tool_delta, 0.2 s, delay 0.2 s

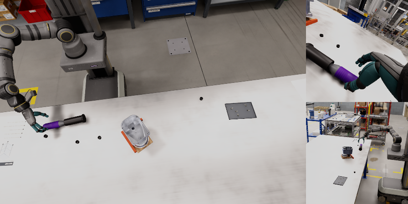R -592 804 306, 33 94 7, 21 0 -98, 62, tips 13 3 104, 18 76 105, 3 77 105. Base. Camera 870, -4 89 46, 100 4 0

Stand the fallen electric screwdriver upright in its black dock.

R500500529500500500501t500500500i500501500m500500500 B500500500
